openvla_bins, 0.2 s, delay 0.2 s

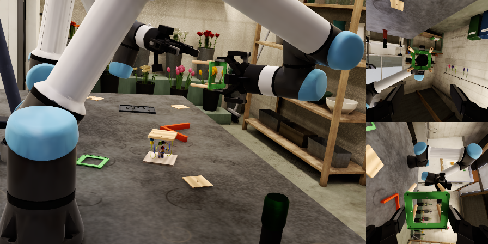R 102 -129 1200, -73 -16 67, 6 -98 -17, 74. L 9 -209 1303, 72 38 -59, 65 -6 76, 85. Camera 439, 10 -96 -26

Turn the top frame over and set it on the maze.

128 128 129 129 127 128 191 136 132 119 126 129 123 255
